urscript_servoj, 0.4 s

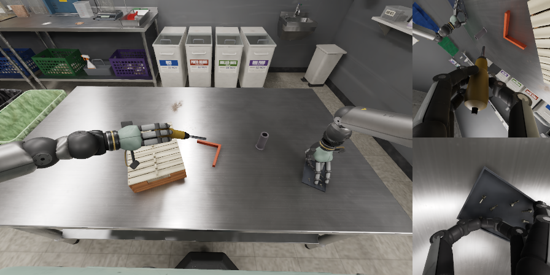R joints 91 50 -126 66 -58 14 -77, 559 -489 8, -2 -1 -100, -99 -12 2, 0, tips 0 -9 129, 23 94 136, 0 5 131, -23 91 138. L joints 87 82 -108 128 -5 9 29, 515 154 268, 49 -81 -32, 47 55 -69, 30, tips 0 20 144, 23 -14 144, 0 -28 146, -23 -17 145. Torso joints 719. Base. Camera 133 3 684, 66 1 -75, 2 -100 0
servoj([1.5847, 0.8802, -2.2032, 1.1592, -1.0111, 0.2418, -1.3492]) # right
rq_move(255) # right
set_thumb([0.000, -0.009, 0.129]) # right
set_index([0.023, 0.094, 0.136]) # right
set_middle([0.000, 0.005, 0.131]) # right
set_ring([-0.023, 0.091, 0.138]) # right
servoj([1.5104, 1.4238, -1.8927, 2.2257, -0.0794, 0.1625, 0.5023]) # left
rq_move(193) # left
set_thumb([0.000, 0.020, 0.144]) # left
set_index([0.023, -0.014, 0.144]) # left
set_middle([0.000, -0.028, 0.146]) # left
set_ring([-0.023, -0.017, 0.145]) # left
set_torso([0.719])
set_base([0.000, 0.000, 0.0000])

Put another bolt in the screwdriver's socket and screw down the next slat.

servoj([1.5803, 0.9014, -2.1975, 1.1809, -0.9874, 0.2271, -1.3465]) # right
rq_move(254) # right
set_thumb([0.000, -0.010, 0.129]) # right
set_middle([0.000, 0.006, 0.131]) # right
set_ring([-0.023, 0.090, 0.138]) # right
servoj([1.5106, 1.4247, -1.8923, 2.2269, -0.0773, 0.1631, 0.5033]) # left
rq_move(223) # left
set_thumb([0.000, -0.006, 0.131]) # left
set_index([0.023, -0.010, 0.142]) # left
set_middle([0.000, 0.000, 0.135]) # left
set_ring([-0.023, -0.007, 0.141]) # left
set_base([0.000, 0.000, -0.0003])
